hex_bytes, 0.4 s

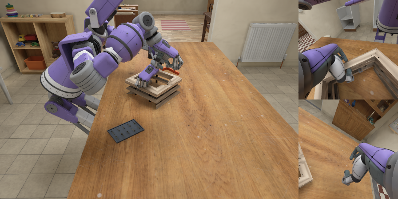R 83 365 770, 0 100 0, 99 0 -15, 26, tips 16 18 106, 16 75 107, 6 44 74, -10 40 66. L -37 546 943, -18 97 18, 66 -2 75, 17, tips 17 -25 107, 17 -68 107, 6 -45 63, -10 -43 56. Base. Camera 638, 0 56 83, 100 -1 0

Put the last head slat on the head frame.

800800800800800800B968008008008008008008008008008008008007F5805828800800800D2D80285E80E7ED79082B800800800800800800800800800
